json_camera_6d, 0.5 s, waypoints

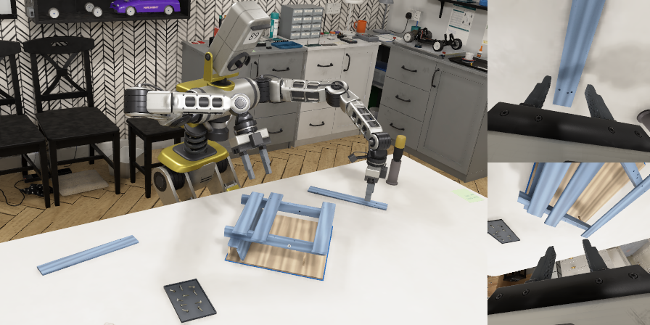R 47 30 1570, 29 96 0, 83 -25 50, 49. L 460 114 1959, -7 90 43, 36 -37 86, 62. Base. Camera 944, 7 -90 -42
{"right": {"position": [0.047, 0.030, 1.570], "rotation": [-0.480, 0.148, 0.864, 0.826, -0.253, 0.503], "gripper": 0.049}, "left": {"position": [0.460, 0.114, 1.959], "rotation": [-0.931, -0.216, 0.294, 0.357, -0.374, 0.856], "gripper": 0.062}, "base": [0.000, 0.000, 0.000]}

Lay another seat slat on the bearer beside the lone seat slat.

{"right": {"position": [0.047, 0.030, 1.570], "rotation": [-0.480, 0.148, 0.865, 0.827, -0.254, 0.503], "gripper": 0.049}, "left": {"position": [0.457, 0.140, 1.971], "rotation": [-0.931, -0.217, 0.294, 0.357, -0.375, 0.855], "gripper": 0.069}, "base": [0.000, 0.000, 0.000]}
